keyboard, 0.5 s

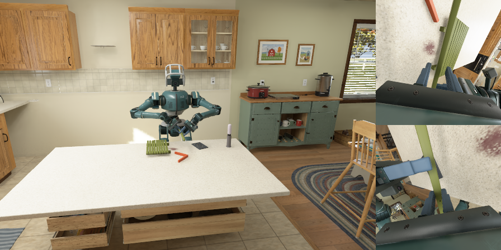R -72 666 2040, 70 71 11, -70 71 -12, 17. L -47 669 1973, -70 70 -12, -69 -71 -12, 36. Base. Camera 1568, 0 29 96, 100 0 0

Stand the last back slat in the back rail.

R> x16 L> d29 r31 w6 z26
